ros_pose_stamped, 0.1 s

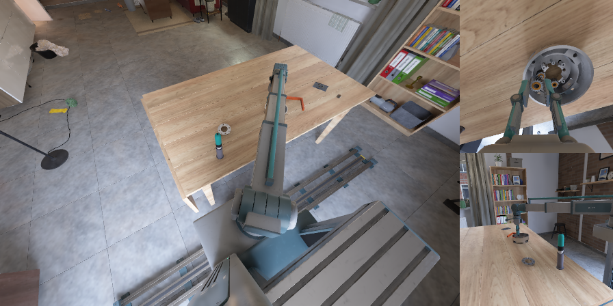R 618 -539 115, 0 0 -100, -36 -93 0, 26. Base. Camera 14 136 844, 45 -26 -85, -50 -87 0
pose: {position: {x: 0.6184, y: -0.5386, z: 0.1149}, orientation: {x: -0.983, y: 0.183, z: 0.001, w: 0.001}}
gripper: {position: 0.0260}
base: {forward: 0.0000, left: 0.0000, turn_left: 0.000}

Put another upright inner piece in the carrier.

pose: {position: {x: 0.6206, y: -0.5797, z: 0.1149}, orientation: {x: -0.991, y: 0.131, z: 0.001, w: -0.001}}
gripper: {position: 0.0149}
base: {forward: 0.0000, left: -0.0001, turn_left: 0.000}
